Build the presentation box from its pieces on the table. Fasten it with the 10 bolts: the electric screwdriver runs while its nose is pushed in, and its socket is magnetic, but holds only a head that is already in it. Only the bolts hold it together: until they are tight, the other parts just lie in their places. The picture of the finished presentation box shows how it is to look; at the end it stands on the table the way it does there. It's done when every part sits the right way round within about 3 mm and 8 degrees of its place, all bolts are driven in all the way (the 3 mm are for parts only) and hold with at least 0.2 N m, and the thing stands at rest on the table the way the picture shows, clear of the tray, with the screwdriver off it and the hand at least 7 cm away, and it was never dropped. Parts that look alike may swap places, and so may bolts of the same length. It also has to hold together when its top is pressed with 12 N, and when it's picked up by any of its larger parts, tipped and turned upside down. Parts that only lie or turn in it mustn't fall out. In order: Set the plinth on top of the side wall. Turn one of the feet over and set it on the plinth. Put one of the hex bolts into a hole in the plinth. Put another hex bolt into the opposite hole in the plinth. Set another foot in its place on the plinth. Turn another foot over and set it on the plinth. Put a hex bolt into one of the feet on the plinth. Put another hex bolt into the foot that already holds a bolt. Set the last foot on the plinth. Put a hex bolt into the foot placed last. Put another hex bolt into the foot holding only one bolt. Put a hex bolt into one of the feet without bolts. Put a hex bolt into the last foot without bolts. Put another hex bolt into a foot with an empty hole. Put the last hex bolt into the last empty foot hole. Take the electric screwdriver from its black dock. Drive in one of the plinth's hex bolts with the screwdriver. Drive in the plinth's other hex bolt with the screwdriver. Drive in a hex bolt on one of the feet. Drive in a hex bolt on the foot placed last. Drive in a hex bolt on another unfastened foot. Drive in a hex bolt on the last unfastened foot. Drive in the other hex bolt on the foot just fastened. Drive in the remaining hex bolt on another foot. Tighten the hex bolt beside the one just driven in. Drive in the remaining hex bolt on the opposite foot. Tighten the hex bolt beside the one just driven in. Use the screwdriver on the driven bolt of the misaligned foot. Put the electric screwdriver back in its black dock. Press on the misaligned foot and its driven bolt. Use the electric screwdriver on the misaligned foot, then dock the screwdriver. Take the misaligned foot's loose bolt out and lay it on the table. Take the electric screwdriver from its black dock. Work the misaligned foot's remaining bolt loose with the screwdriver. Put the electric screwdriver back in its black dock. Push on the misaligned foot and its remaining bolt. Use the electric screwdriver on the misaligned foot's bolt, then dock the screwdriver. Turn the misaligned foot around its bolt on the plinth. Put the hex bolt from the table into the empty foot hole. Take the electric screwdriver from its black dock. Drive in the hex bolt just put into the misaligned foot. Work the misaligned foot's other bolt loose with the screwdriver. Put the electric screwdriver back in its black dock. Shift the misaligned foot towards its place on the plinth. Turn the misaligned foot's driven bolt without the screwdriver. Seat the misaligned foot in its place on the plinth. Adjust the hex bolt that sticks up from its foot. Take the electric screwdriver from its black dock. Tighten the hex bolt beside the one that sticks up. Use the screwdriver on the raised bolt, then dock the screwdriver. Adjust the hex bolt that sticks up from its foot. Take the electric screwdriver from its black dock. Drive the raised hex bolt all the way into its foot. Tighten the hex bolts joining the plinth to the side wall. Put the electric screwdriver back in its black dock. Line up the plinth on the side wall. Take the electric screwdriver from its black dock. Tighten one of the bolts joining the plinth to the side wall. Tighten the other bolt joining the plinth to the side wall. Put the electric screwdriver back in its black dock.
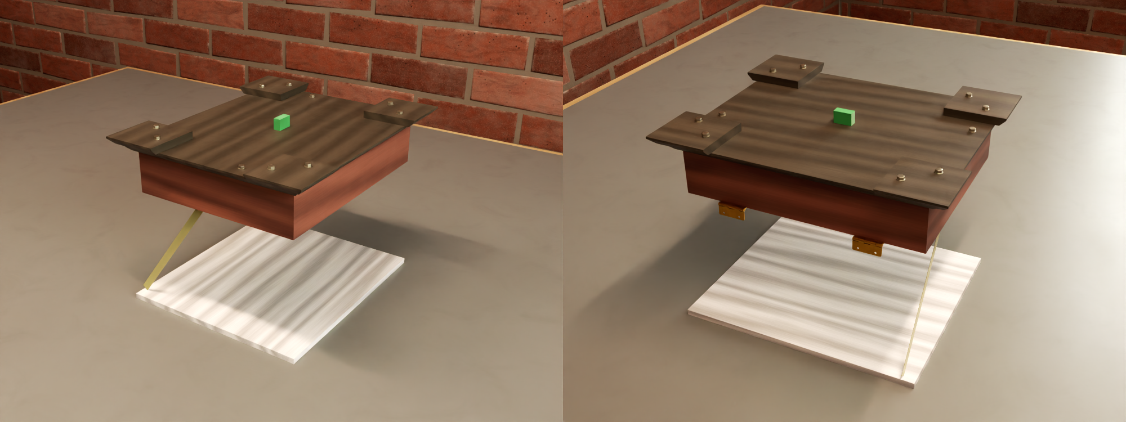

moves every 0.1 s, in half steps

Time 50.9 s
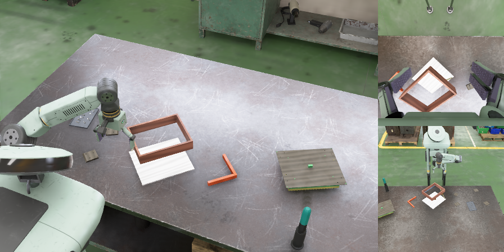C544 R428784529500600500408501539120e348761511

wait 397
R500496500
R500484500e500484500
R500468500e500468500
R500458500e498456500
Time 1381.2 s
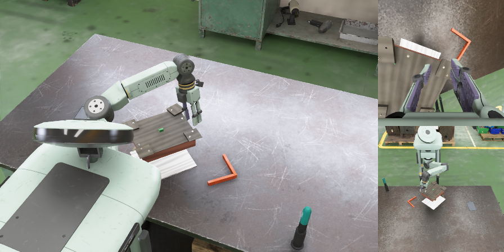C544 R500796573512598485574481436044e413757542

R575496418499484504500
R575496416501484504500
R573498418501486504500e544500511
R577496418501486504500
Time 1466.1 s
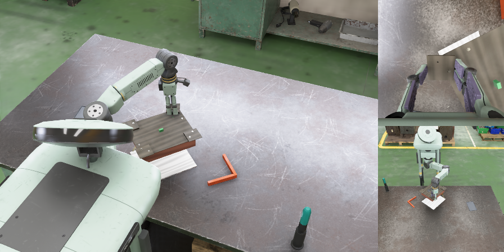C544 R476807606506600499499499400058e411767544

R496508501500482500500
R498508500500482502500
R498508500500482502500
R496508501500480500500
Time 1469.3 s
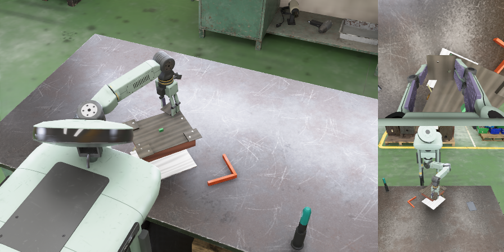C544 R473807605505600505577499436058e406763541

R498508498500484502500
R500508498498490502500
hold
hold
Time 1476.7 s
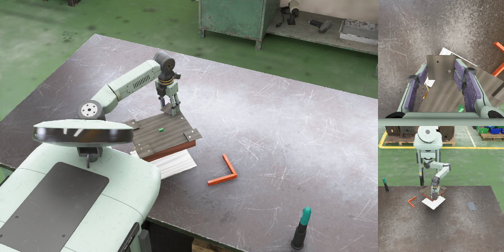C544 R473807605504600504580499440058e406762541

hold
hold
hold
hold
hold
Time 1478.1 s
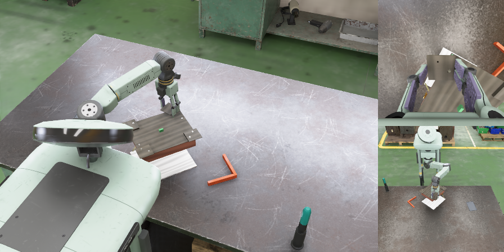C544 R473807605504600504580499440058e406762541

hold
R500506500
R500504500
hold
R500502500
hold
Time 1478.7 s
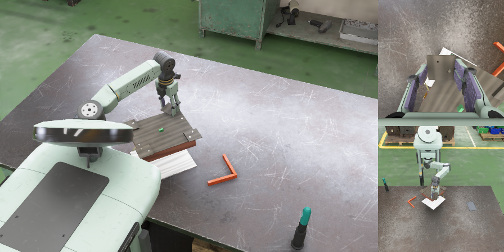C544 R473807605504600504580499440058e406762541

hold
hold
hold
hold
hold
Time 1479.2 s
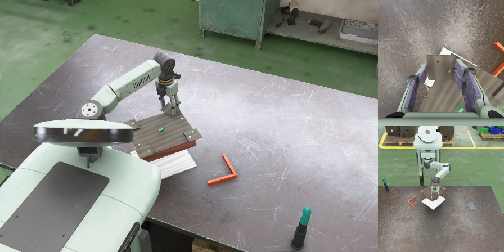C544 R473807605504600504580500440058e406762541

hold
hold
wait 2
R500500500
hold
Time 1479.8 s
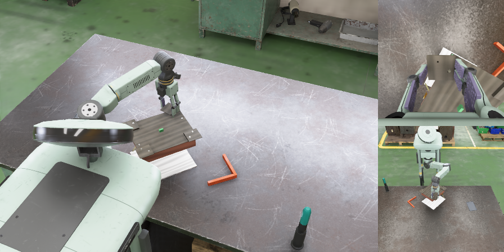C544 R473807605504600504580499440058e406762541

hold
R500498500
hold
hold
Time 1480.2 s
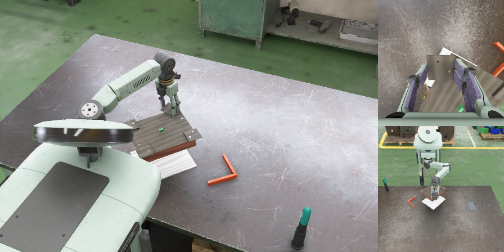C544 R473807605504600504580500440058e406762541

hold
hold
hold
hold
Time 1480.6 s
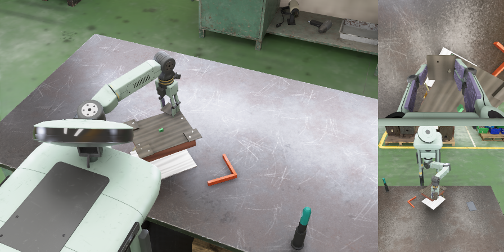C544 R473807605504600504580500440058e406762541

hold
hold
hold
hold
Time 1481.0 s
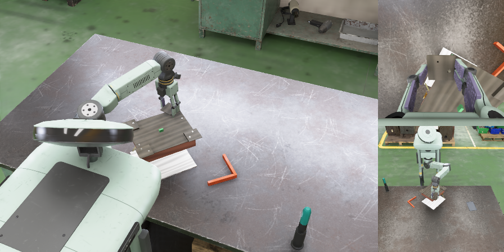C544 R473807605504600504580499440058e406762541

hold
hold
hold
hold
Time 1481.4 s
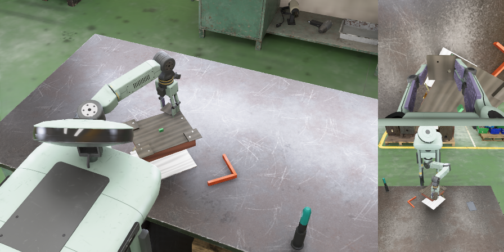C544 R473807605504600504580499440058e406762541

hold
hold
hold
hold
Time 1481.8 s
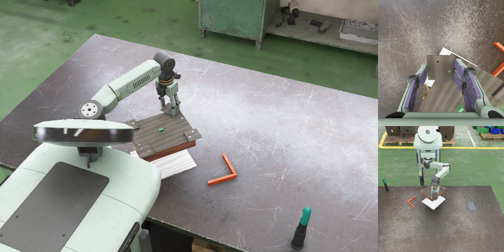C544 R473807605504600504580499440058e406762541

hold
hold
hold
hold
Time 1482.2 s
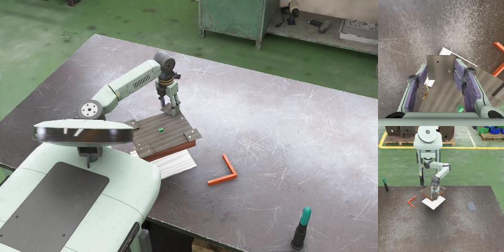C544 R473807605504600504580499440058e406762541

hold
hold
hold
hold
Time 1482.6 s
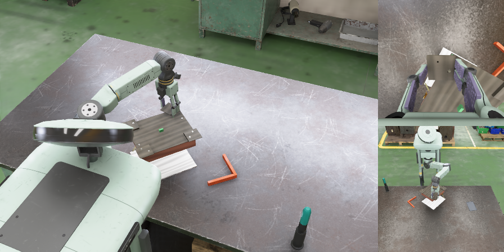C544 R473807605504600504580499441058e406762541

hold
hold
hold
hold
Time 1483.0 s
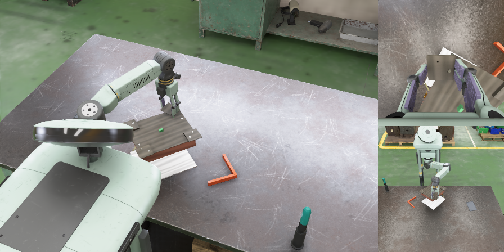C544 R473807605504600504580500440058e406762541

hold
hold
hold
hold
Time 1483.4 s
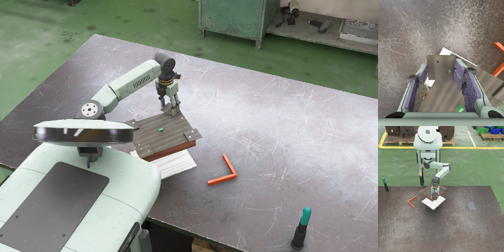C544 R473807605504600504580500440058e406762541

hold
hold
hold
hold
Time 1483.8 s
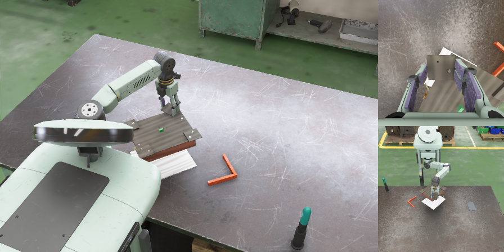C544 R473807605504600504580500440058e406762541

hold
hold
hold
hold
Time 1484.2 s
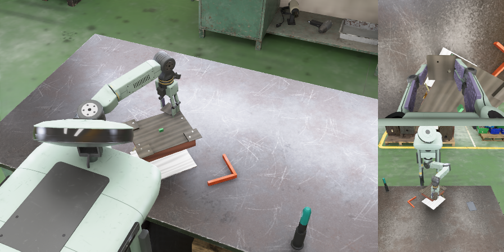C544 R473807605504600504580500440058e406762541

R498498498500492500500
R497498496502480500500
R495498497500470500500
R495498497500466500500
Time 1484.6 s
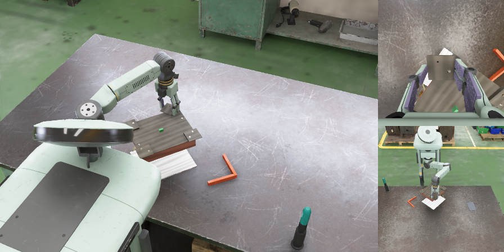C544 R472807604503600505588499453058e405761540

R497498494500466500500
R497498494500466500500
R497498494498466500500
R497498494498466500500
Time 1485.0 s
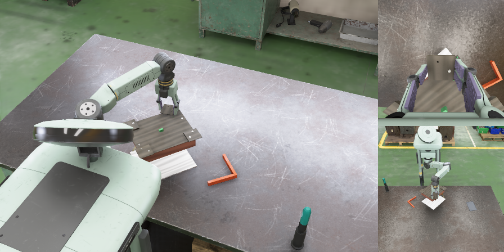C544 R472807603502600505597499477058e405760540

R499498494500466500500
R499498494500468500500
R499498496500474500500
R500498498500486500500
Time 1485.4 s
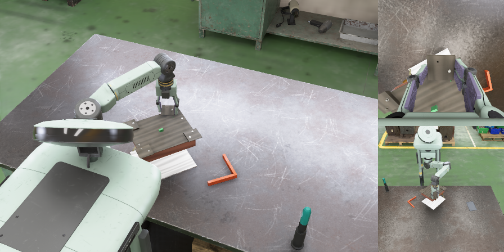C544 R472807602501600506600500497058e404758539

hold
hold
hold
hold
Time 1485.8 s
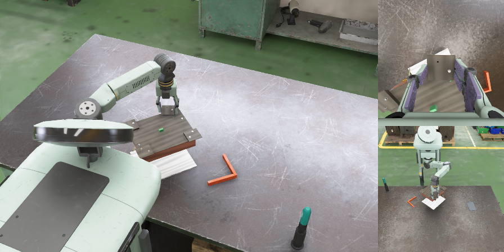C544 R472807602501600506600500498058e404758539

hold
hold
hold
hold
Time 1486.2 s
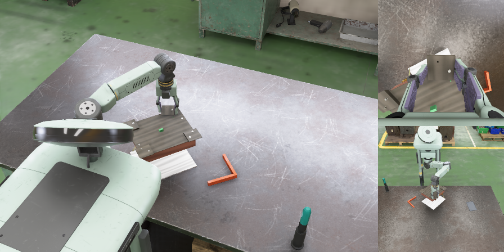C544 R472807602501600505600500497058e404758539

R500498498500488500500
R499498496500474500500
R499498494500468500500
R499498494500466500500
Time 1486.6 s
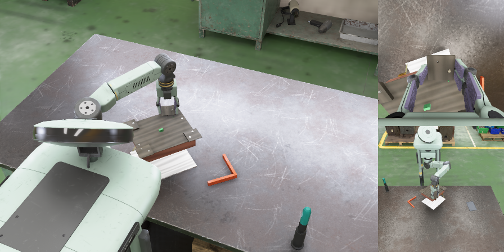C544 R471807602500600506599499515058e404757539

R501498494500466500500
R501498494500466500500
R501498494498466500500
R501498496498466500500
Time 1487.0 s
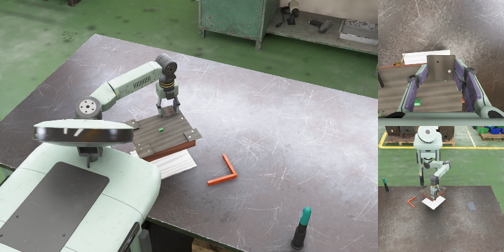C544 R472807601498600505592500539058e405755538

R501498496500466500500
R501498496500468500500
R501498496500478500500
hold
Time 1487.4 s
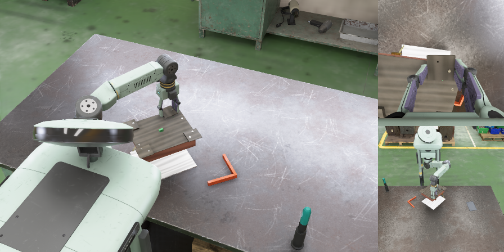C544 R472807600497600505583500555058e405754538

hold
hold
hold
hold
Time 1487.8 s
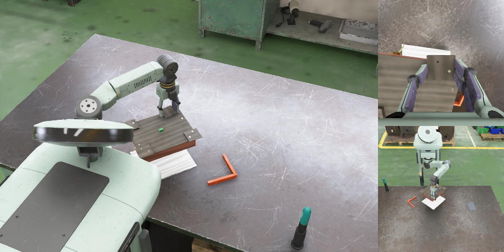C544 R472807600497600505583500555058e405754538

hold
hold
R500498500498496500500
R502498498498484500500
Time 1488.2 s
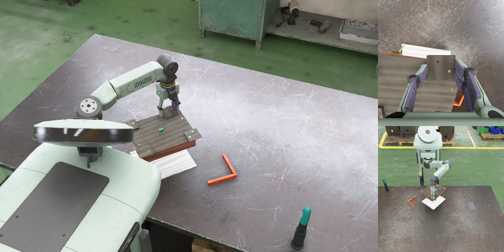C544 R472807600497600504583500556058e405754538

R501498496500472500500e504502501
R503498495500468502500e503512504
R503498495500466500500e503518508
R503498495498466500500
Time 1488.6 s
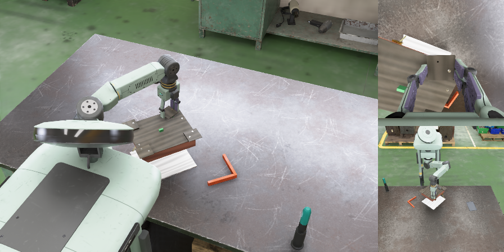C544 R472807599496600504569500572058e406756538

R503498495500466500500
R503498495500466500500
R503498495500466500500
R504498497498466500500
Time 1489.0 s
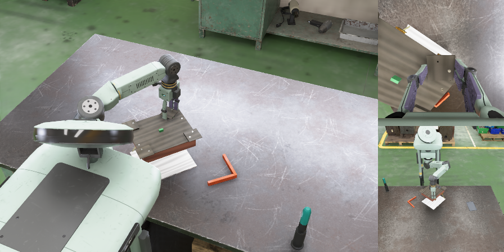C544 R473807598495600502549501587058e407755538

R506500497500466500500
R506498499502476500500
hold
R502498502502496500500
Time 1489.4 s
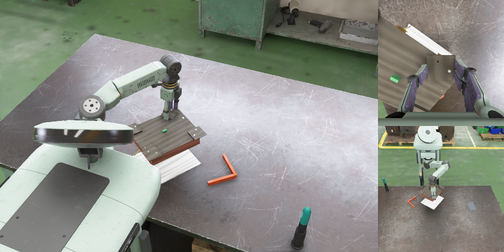C544 R473807598495600501538501592058e408754538

hold
hold
hold
hold
